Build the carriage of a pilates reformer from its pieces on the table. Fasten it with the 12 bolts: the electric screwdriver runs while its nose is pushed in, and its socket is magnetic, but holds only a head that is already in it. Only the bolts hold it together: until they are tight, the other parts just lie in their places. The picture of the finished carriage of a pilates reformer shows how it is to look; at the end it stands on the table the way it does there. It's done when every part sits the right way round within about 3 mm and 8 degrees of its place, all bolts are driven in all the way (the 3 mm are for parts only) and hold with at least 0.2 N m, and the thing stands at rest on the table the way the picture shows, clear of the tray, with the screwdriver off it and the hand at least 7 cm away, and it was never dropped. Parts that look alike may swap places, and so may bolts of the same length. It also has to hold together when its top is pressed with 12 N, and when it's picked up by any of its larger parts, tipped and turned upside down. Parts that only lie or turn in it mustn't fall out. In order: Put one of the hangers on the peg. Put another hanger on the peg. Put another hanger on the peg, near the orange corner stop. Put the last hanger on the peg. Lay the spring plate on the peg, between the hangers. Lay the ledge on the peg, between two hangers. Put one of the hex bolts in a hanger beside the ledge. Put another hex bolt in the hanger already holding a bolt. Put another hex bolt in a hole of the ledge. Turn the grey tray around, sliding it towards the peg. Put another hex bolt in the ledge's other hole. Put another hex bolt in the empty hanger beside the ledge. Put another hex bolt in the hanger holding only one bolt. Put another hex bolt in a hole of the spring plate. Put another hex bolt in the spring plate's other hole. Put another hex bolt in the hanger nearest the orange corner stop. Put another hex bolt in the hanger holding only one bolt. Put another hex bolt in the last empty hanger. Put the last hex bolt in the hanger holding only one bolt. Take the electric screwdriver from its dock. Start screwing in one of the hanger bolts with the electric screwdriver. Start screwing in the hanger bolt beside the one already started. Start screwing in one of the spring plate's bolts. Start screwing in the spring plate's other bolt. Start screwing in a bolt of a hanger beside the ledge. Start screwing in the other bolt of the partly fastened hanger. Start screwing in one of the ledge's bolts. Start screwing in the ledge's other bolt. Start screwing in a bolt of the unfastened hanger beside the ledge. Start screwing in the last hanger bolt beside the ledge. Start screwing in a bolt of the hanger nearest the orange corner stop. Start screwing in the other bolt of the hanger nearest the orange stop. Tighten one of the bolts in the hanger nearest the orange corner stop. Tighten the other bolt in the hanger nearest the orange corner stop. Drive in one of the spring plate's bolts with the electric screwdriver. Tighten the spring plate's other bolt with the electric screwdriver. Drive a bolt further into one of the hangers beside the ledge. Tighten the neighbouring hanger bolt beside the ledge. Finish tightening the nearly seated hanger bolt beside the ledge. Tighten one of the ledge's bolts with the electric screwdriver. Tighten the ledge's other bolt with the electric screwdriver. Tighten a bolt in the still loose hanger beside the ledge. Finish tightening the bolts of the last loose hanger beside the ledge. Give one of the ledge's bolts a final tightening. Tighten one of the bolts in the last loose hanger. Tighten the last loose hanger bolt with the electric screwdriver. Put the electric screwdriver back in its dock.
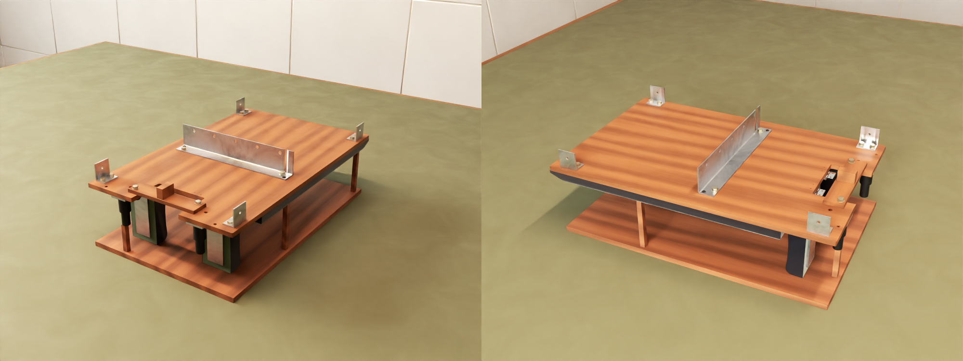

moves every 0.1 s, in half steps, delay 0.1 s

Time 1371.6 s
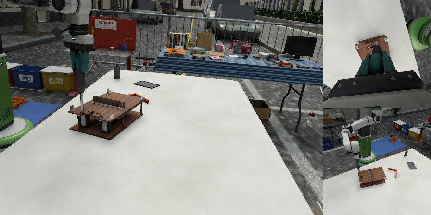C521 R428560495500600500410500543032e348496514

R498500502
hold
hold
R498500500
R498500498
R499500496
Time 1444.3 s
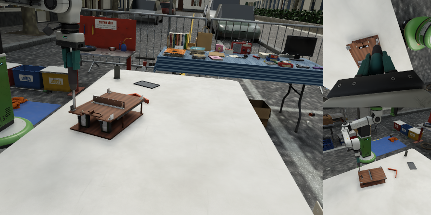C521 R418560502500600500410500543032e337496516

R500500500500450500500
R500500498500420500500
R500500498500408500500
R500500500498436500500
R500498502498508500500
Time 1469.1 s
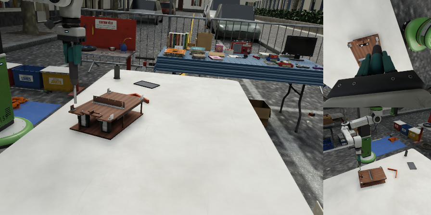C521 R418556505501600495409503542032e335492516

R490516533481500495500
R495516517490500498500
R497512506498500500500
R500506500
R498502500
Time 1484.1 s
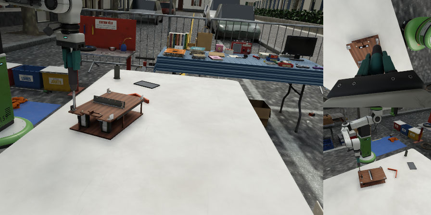C521 R419561502500600500409500542032e337495516

hold
hold
hold
hold
hold
hold
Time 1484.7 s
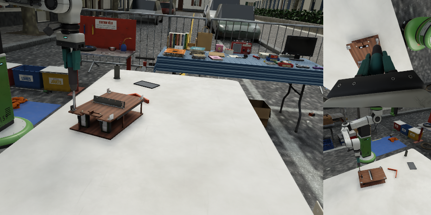C521 R419561502500600500409500542032e337495516

hold
hold
hold
hold
hold
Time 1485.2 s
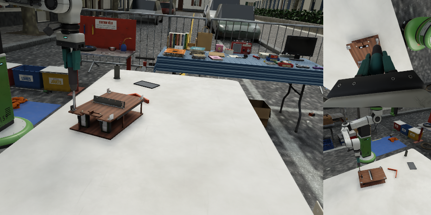C521 R419561502500600500409500542032e337495516

hold
hold
hold
hold
hold
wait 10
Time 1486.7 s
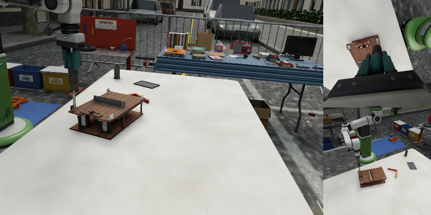C521 R419561502500600500409500542032e337495516

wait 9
R498500500
hold
R498502500
hold
hold
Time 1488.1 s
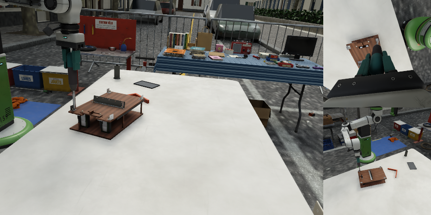C521 R418561502500600500409500542032e337495516

hold
hold
hold
R500500500
hold
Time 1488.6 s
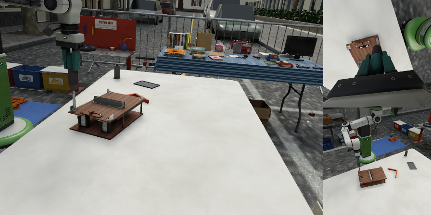C521 R418561502500600500409500542032e337495516

hold
hold
hold
hold
hold
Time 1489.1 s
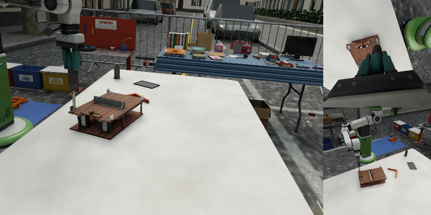C521 R418561502500600500409500542032e337495516

hold
hold
hold
hold
hold
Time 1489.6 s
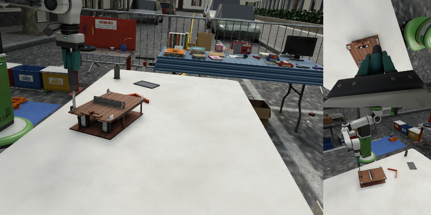C521 R418561502500600500409500542032e337495516

hold
hold
hold
hold
R502500502
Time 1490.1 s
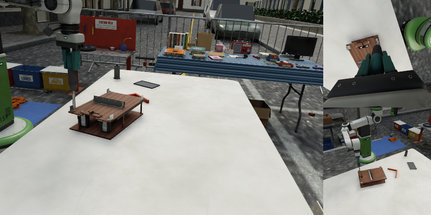C521 R418561502500600500409500542032e337495516

R501502504
hold
hold
R498500500
hold
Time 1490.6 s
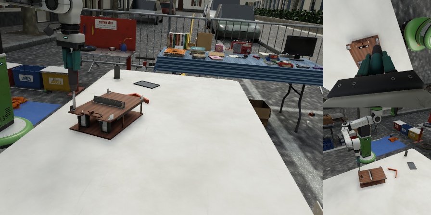C521 R418561502500600499409500542032e337495516

R498500498
hold
R502502498
hold
R504500501
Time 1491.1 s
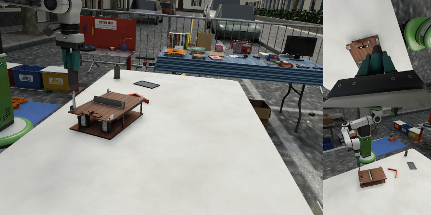C521 R418561502500600500409500542032e337495516

R504500501
hold
hold
hold
hold
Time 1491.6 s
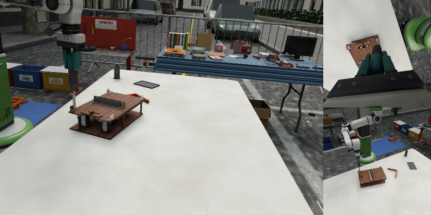C521 R419561502499600500409499542032e338495516

hold
hold
hold
hold
hold
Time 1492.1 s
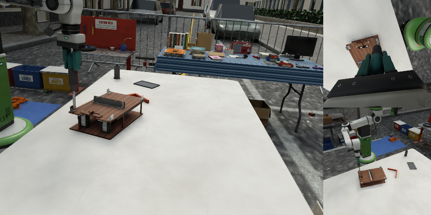C521 R419561502499600500409499542032e338495516

R500500502
R496500501
R496500501
hold
hold
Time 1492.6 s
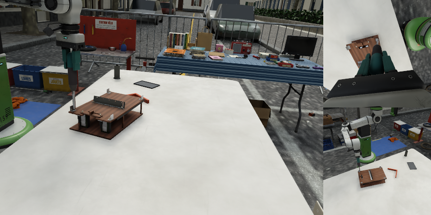C521 R418561502500600500409500542032e337495516

hold
hold
hold
hold
hold
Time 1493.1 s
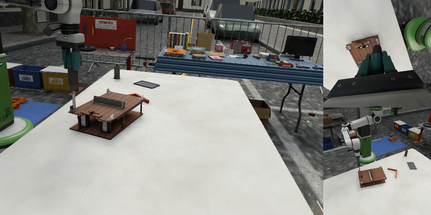C521 R418561502500600500409500542032e337495516

R500502500
R500504500
R500510500
R500512500
hold
